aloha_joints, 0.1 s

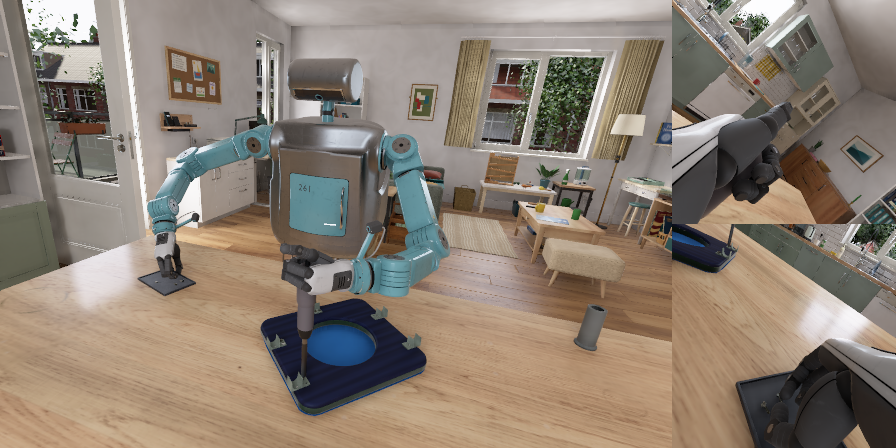R joints -4 72 -15 110 83 -32 -6, 403 -335 18, -7 26 -96, 92 39 3, 0, tips 18 36 107, 19 58 108, 7 44 74. L joints 46 25 -25 74 118 -39 13, 641 110 257, 0 -100 7, -100 0 -3, 0, tips 65 -95 80, 22 -33 65, 5 -30 61. Torso joints 269. Base. Camera 1108 356 497, -91 -27 -30, -31 95 7
[0.799, 0.436, -0.434, 1.286, 2.067, -0.673, 0.219, 0.00, 0.065, -0.095, 0.080, 0.022, -0.033, 0.065, 0.005, -0.030, 0.061, -0.071, 1.261, -0.265, 1.920, 1.444, -0.552, -0.111, 0.00, 0.018, 0.036, 0.107, 0.019, 0.058, 0.108, 0.007, 0.044, 0.074, 0.269, 0.000, 0.000, 0.000]

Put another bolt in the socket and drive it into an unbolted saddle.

[0.799, 0.436, -0.435, 1.283, 2.065, -0.675, 0.215, 0.00, 0.063, -0.096, 0.080, 0.022, -0.036, 0.061, 0.005, -0.034, 0.058, -0.072, 1.261, -0.265, 1.920, 1.446, -0.551, -0.113, 0.01, 0.018, 0.035, 0.107, 0.019, 0.058, 0.108, 0.007, 0.044, 0.074, 0.269, 0.000, 0.000, 0.000]
